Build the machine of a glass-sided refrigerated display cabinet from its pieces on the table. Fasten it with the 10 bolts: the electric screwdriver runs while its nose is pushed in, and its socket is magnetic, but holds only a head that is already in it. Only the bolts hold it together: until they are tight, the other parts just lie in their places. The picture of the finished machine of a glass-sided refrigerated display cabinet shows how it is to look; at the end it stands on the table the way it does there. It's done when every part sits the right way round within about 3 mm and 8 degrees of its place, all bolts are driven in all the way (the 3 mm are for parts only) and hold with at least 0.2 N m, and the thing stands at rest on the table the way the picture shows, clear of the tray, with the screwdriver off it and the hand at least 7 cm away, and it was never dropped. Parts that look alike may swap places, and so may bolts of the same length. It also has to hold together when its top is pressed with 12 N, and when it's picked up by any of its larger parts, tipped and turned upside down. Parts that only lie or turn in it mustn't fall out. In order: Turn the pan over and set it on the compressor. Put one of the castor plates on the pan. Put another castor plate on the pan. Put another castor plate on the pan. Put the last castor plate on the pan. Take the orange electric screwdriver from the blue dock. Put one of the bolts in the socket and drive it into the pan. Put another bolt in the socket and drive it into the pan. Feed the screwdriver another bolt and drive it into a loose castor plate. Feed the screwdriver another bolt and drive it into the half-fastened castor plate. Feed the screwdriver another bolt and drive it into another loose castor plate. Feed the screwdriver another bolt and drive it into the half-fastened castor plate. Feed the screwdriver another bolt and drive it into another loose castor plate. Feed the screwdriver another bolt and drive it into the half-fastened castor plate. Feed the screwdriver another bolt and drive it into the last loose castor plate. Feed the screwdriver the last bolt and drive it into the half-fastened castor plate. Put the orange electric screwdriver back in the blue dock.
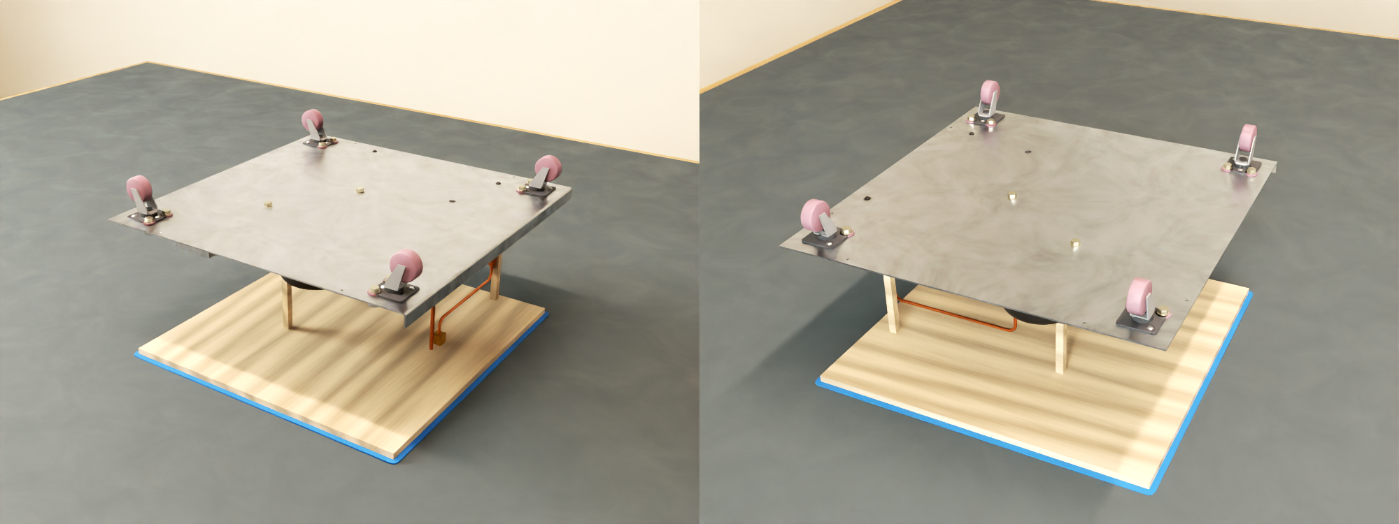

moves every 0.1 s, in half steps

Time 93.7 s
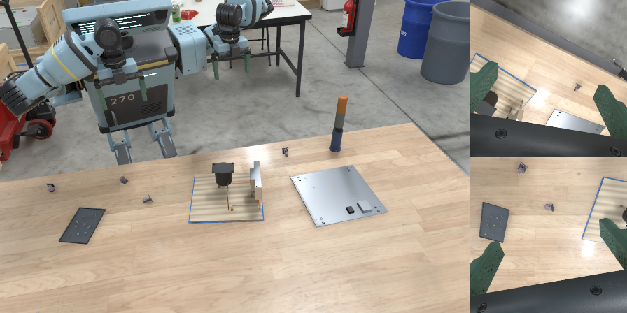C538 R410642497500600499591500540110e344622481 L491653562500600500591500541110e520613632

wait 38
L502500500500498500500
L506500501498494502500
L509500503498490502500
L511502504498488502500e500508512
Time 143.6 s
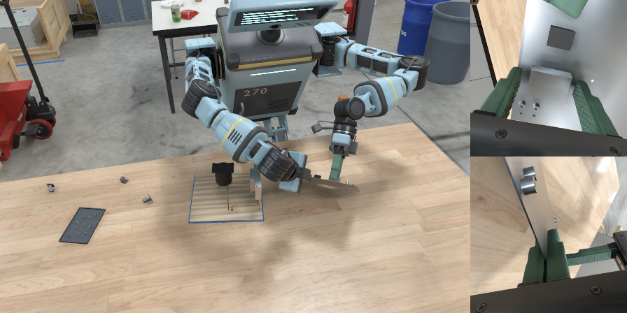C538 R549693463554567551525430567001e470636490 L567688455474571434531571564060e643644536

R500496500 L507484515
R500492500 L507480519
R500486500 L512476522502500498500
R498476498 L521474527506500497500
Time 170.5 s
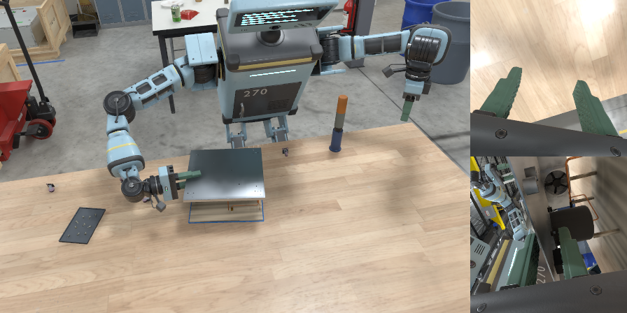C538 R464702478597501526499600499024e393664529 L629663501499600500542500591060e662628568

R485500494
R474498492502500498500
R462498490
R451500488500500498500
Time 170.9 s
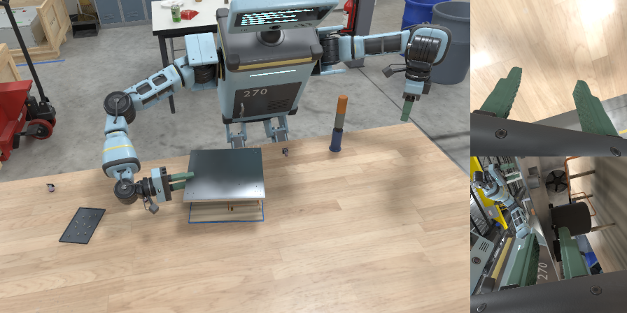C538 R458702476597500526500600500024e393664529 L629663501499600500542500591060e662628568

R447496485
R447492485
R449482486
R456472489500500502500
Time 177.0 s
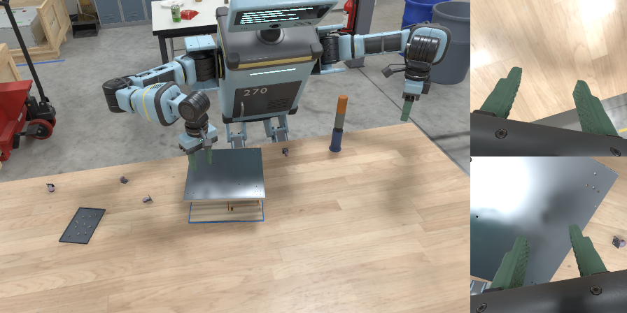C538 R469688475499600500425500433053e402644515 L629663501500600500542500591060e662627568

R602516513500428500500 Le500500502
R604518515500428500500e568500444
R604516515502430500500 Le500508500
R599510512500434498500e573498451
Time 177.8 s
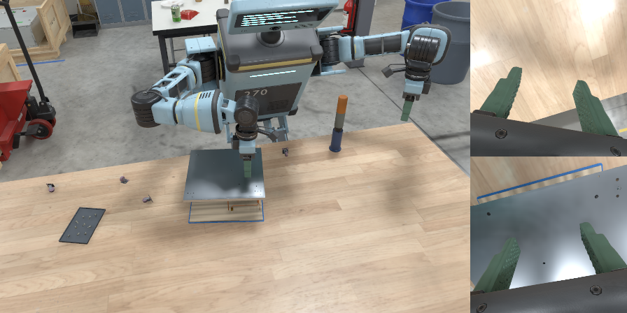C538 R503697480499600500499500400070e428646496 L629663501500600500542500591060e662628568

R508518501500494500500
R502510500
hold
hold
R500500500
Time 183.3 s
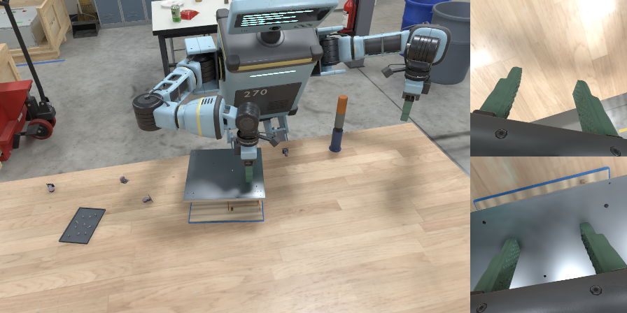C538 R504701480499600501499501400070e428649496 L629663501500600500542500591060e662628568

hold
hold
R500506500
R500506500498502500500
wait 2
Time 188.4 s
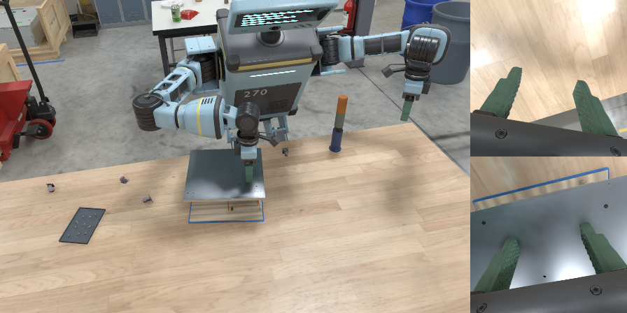C538 R504702480500600500500500400070e428649496 L629663501500600500542500591060e662628568

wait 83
R500504498
R500500498
R500490498
R500476498
R500462500
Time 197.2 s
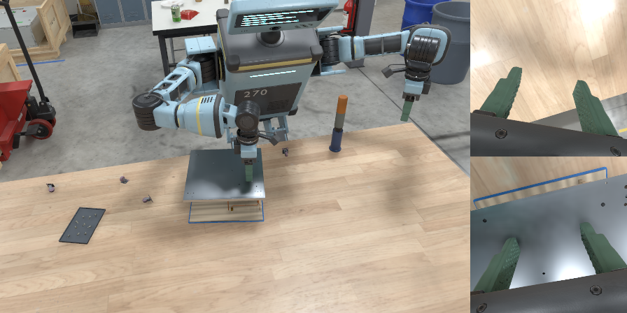C538 R504699480499600500500500400070e428648496 L629663501500600500542500591060e662628568

R502458500
R500464500
R500474500
R500486500
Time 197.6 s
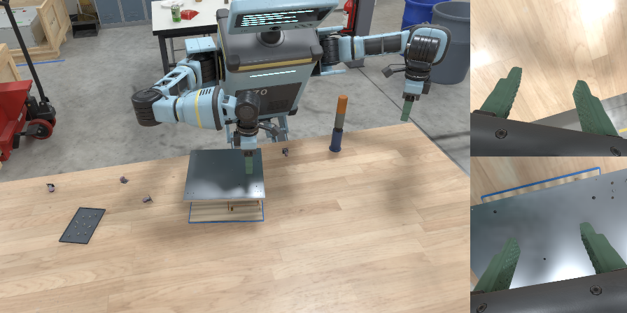C538 R504692480499600500500500400070e429644496 L629663501500600500542500591060e662628568

hold
R500500500
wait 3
L500502500
R500502500
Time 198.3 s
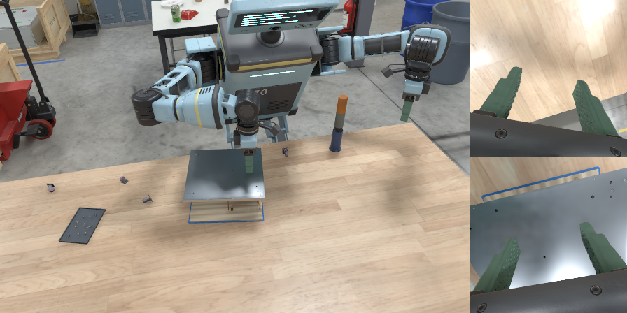C538 R504691480499600500500500400070e429644496 L629663501500600500542500591060e662628568

Re498490502 Le501492504
R500502500 L500502500
Re499482504 Le503482506
Re499482504 Le503478506
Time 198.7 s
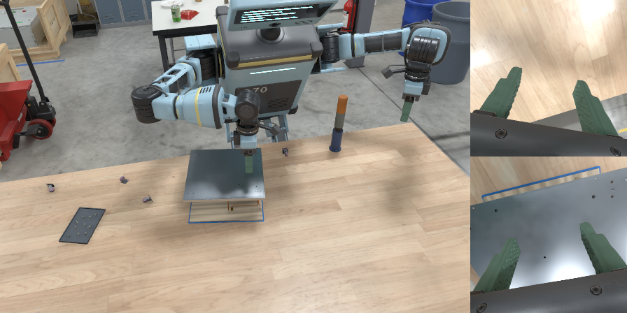C538 R504691480499600500500500400070e429642496 L629663501500600500542500591060e662626569

Re499476506 Le501472506
Re501480506 L500506500e501476506
R500504500e501476508 Le501472506
Re501474508 Le499466506
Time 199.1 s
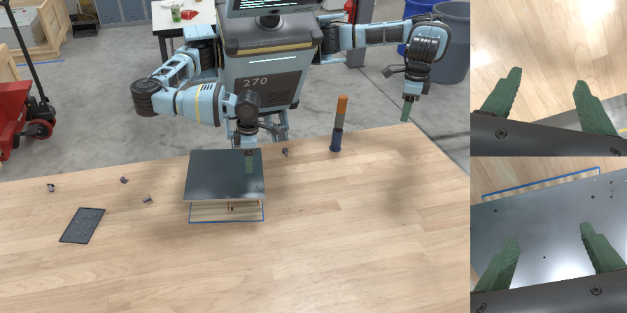C538 R504691480499600500500500400070e429637498 L629663501500600500542500591060e662620570

Re502472510 Le499464506
Re504470512 Le497464507
R500500500e504468513 Le497462505
Re506470513 Le495462505
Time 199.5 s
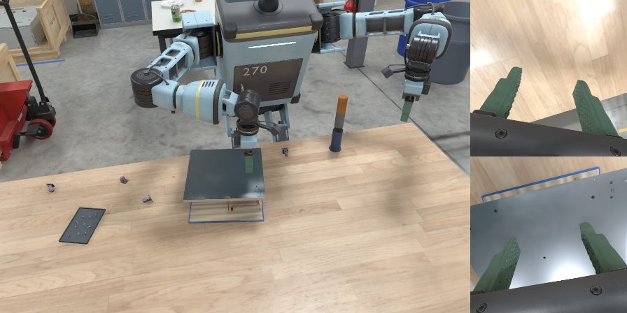C538 R504691480499600500500500400070e430630500 L629663501500600500542500591060e662612571

Re506470513 Le495464505
R500500500e506472513 Le492466503
Re506474513 Le492470503
R500498500e506476513 L500498500e492474503
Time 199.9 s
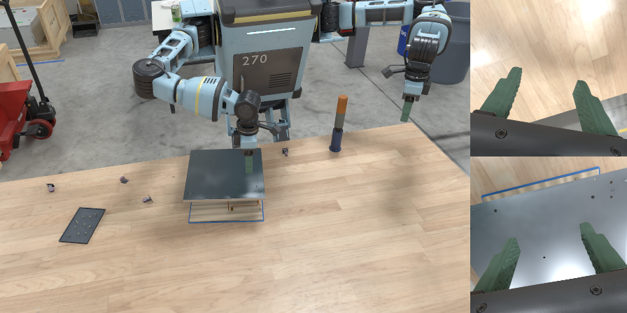C538 R504691480499600500500500400070e431624503 L629663501500600500542500591060e660604572

L500498500e494478503
R500498500e504486510
L500498502
R502492498
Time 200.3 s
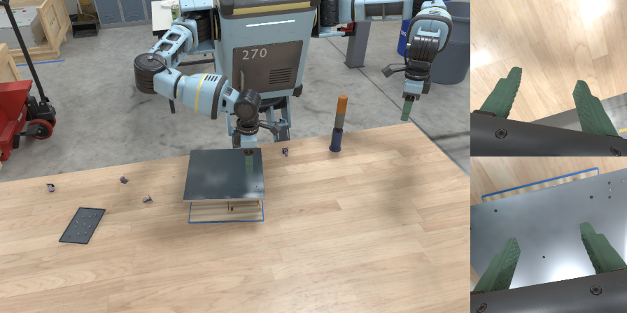C538 R504691480499600500500500400070e432621505 L629663501500600500542500591060e659600572

hold
hold
hold
hold
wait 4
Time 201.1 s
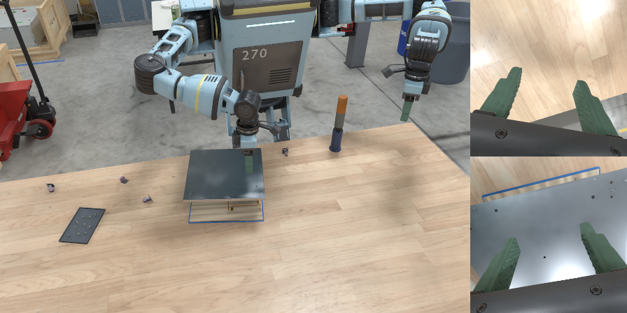C538 R504691480499600500500500400070e432621505 L629663501500600500542500591060e659600572

hold
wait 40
R502500502502498500500
R510500511504488499500
R520502525508476501500
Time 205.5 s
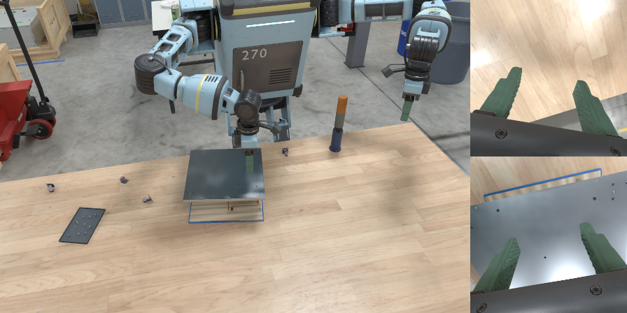C538 R505691481500600501503501400070e433621504 L629663501500600500542500591060e659600572

R534506547514458500500
R545508565522442496460
R556508580527430493460
R563508587531422491460
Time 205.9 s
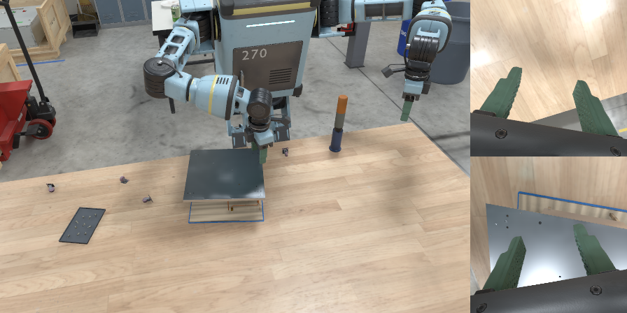C538 R514693494498599516543515411049e441624502 L629663501500600500542500591060e659600572

R566512590532420487473e566524495
R564520593531422481500
R559532585529428477500
R556546580529434477500 L500504500500500500500
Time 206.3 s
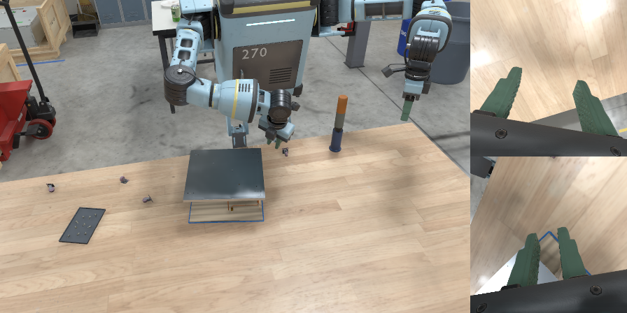C538 R528697513495593536586522454022e455632502 L629663501500600500542500591060e659600572

R552554568526440475500
R547564563526446475500
R540572558522456476500
R535570553517464479500
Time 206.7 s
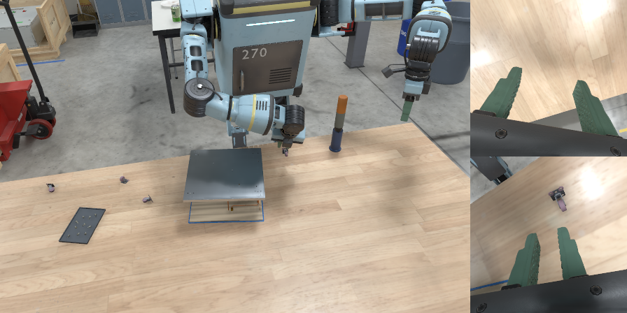C538 R538711527494586551599510495022e467645506 L630663501500600500542500591060e659600572

R526560544511474484500
R515544532507484491500
R505528519503494495500
R502516510
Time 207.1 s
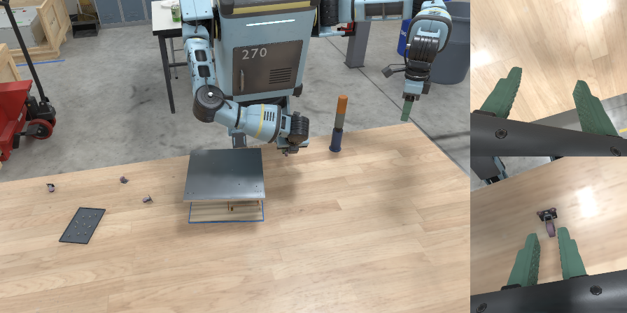C538 R542721535493583556600502509022e472652511 L630663501500600500542500591060e659600572

hold
hold
hold
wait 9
R500502502
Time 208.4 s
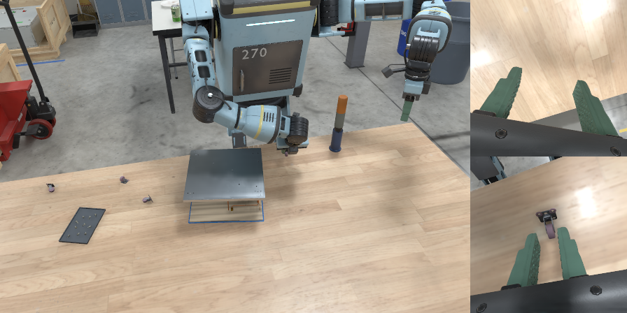C538 R542721535493583556600502509022e472653511 L629663501500600500542500591060e659600572

R499506504500498498500
R499512508
R498518512502498498500
R499520516
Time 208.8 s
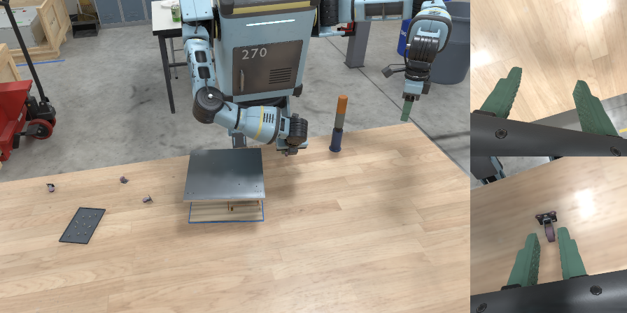C538 R542724537494583556599501510022e472654512 L629663501500600500542500591060e659600572

R498522514500498500500
R498518512
R497512509
R499508504
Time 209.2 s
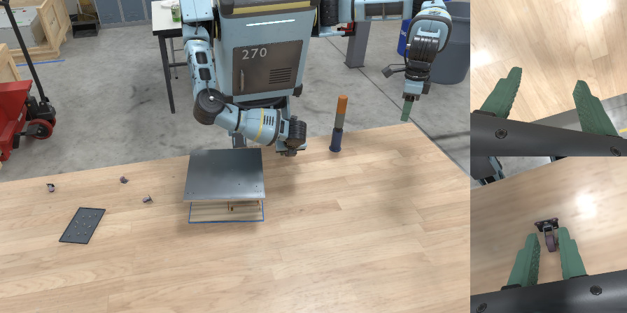C538 R541727539493583556599500511022e472656513 L630663501500600500542500591060e659600572

hold
hold
R500498500500500500478
hold
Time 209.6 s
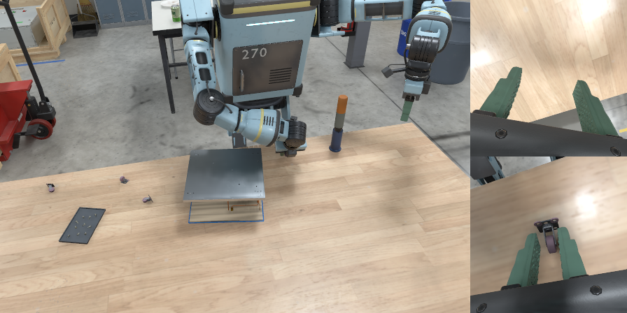C538 R541728539493583556599501511022e472657513 L629663501500600500542500591060e659600572

R500500500
hold
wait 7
R500498500
R502492500
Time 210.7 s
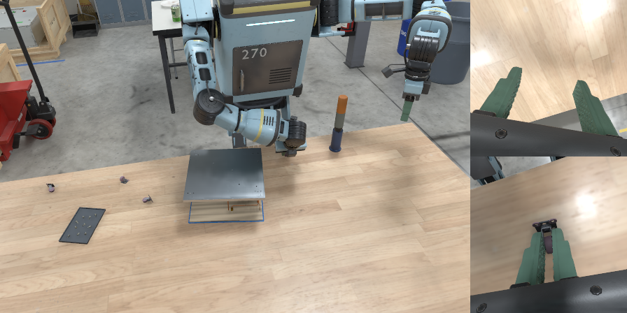C538 R541728539493583556599501511010e472656513 L629663501500600500542500591060e659600572

R502482500
R499470496
R493456483494500499500
R489446469488500500500
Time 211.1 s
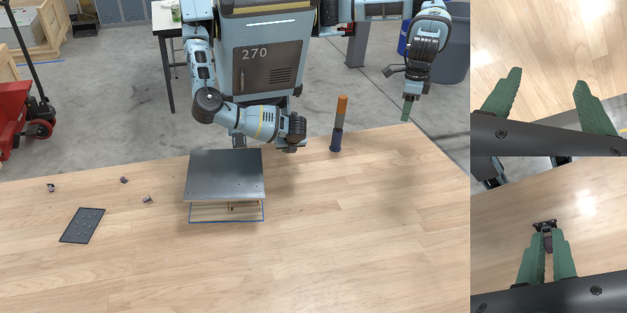C538 R541722538494584554599500511010e471653511 L630663501500600500542500591060e659600572

R482444452480502499500
R475444435471502499500
R471444422465502500500
R468444416464502500500e465430473
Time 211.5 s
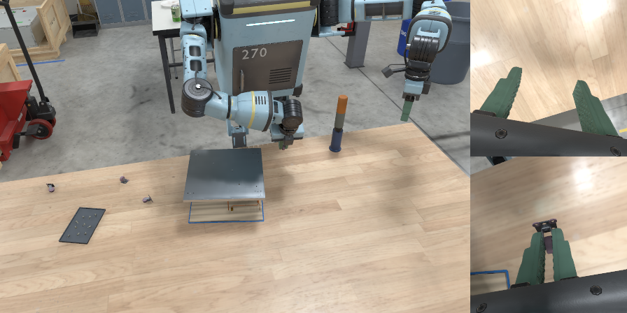C538 R536709525495593536600502509010e463641505 L629663501500600500542500591060e659600572

R467444414462502500500
R469442412461502498500
R468446408461502498500
R466452406461504498500
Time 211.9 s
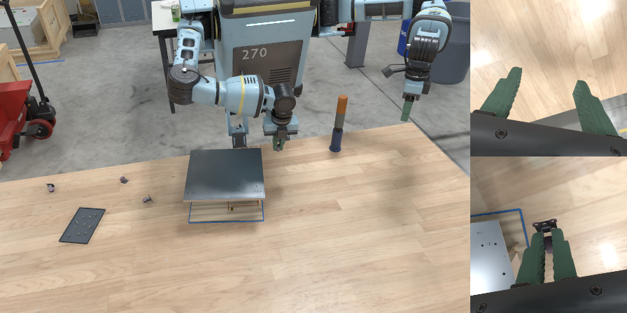C538 R529697506496600508600503507010e455628501 L630663501500600500542500591060e659600572

R463464401457504499500
R460474397455502497500
R460486395455502497500
R462494393455504497500
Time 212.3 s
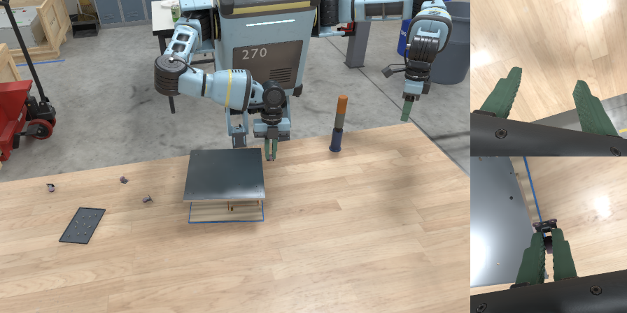C538 R521691484498597476600503503010e447621501 L629663501500600500542500591060e659600572

R462500393455504495500
R462502395455502495500
R467508410459502497500
R474514429467502497500
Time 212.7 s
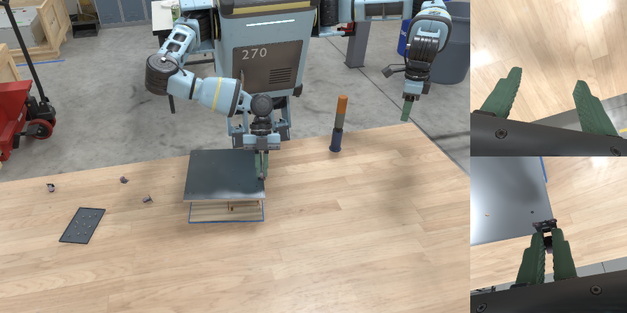C538 R513691462499585447600501500010e440621502 L629663501500600500542500591060e659600572

R484520452479500497500
R489524473489500498500
R494522489
R498516498498500500500
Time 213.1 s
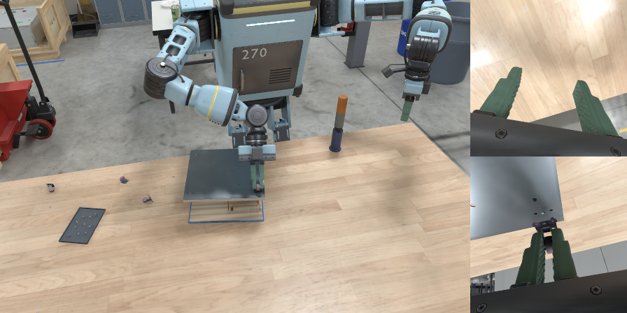C538 R510696455500579438600500500010e439625503 L629663501500600500542500591060e659600572

hold
hold
hold
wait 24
R502502498
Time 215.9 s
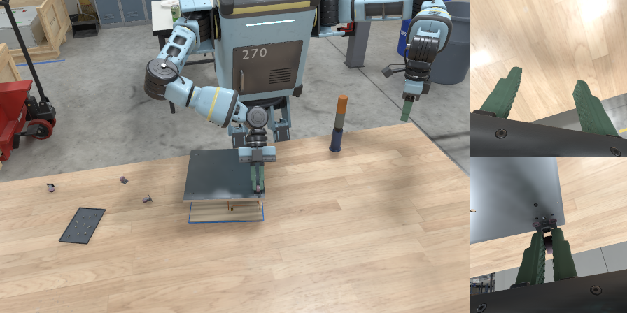C538 R510697455500579438600500500010e440625503 L629663501500600500542500591060e659600572

R502504498
R500506500
R500508500
R500506500
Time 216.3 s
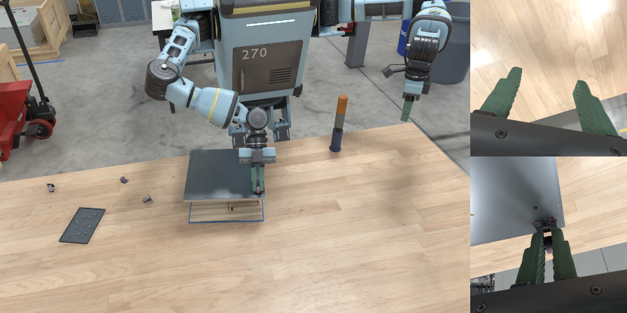C538 R510698455500579438600500500010e440626503 L630663501500600500542500591060e659600572

R500504500
hold
hold
hold
hold
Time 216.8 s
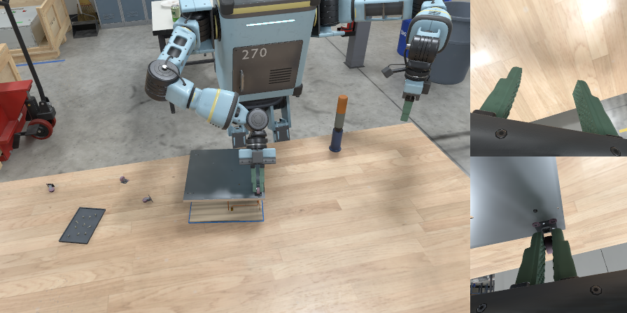C538 R510698455500579438600500500010e440626503 L630663501500600500542500591060e659600572

R500500500500500500514
R500500500500500500512
hold
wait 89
R500498502
